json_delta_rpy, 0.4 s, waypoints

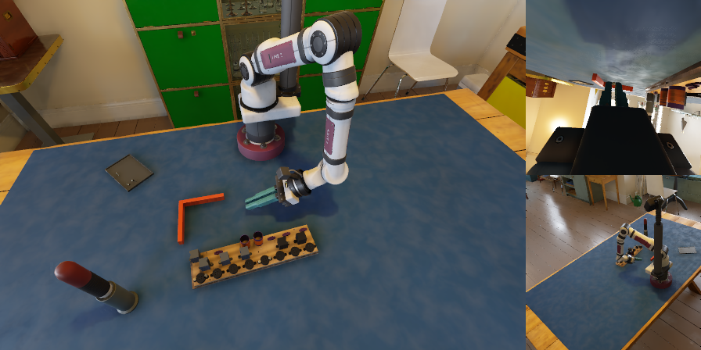R 274 -78 39, -13 -84 -53, 99 -9 -10, 6. Camera 654 -95 614, -63 9 -77, 18 98 -3

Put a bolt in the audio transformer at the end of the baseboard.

{"arm": {"position": {"x": -3.1, "y": 12.2, "z": 5.8}, "rotation": {"roll": 13.7, "pitch": 6.5, "yaw": -7.7}, "grip": 0.00}}
